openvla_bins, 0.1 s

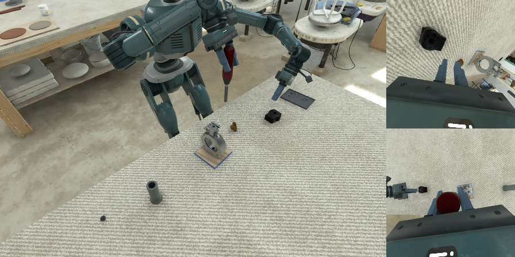R 124 -209 780, 41 82 39, -66 57 -49, 35. L 375 -141 1085, -40 85 35, -50 13 -86, 18. Base. Camera 836, -5 -68 -73

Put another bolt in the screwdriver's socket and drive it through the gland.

128 128 128 128 128 128 1 138 125 134 142 115 114 36 128 128 128
